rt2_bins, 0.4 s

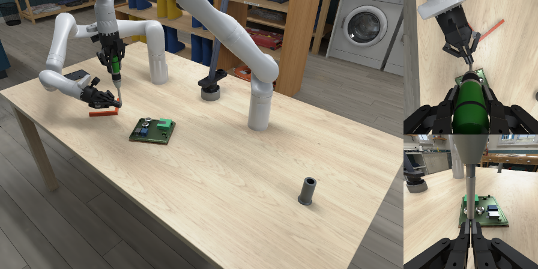R 463 -162 105, -48 83 -27, 87 50 0, 2. L 451 -140 287, 1 -1 -100, -99 -16 0, 40. Camera 1103 898 831, -60 -52 -61, -66 75 0

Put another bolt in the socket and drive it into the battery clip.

0 128 74 131 99 129 115 228 115 155 123 128 128 128 166
